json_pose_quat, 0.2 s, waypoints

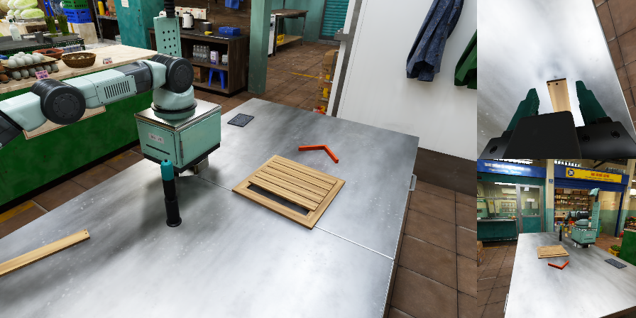R -60 -703 54, 1 0 -100, -94 33 0, 62. Camera 711 -725 649, -45 72 -53, 84 54 2
{"arm": {"position": [-0.060, -0.703, 0.054], "rotation": [0.003, -0.579, 0.815, -0.001], "gripper": 0.062}}

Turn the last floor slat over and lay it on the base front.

{"arm": {"position": [-0.060, -0.703, 0.053], "rotation": [0.003, -0.578, 0.816, -0.001]}}
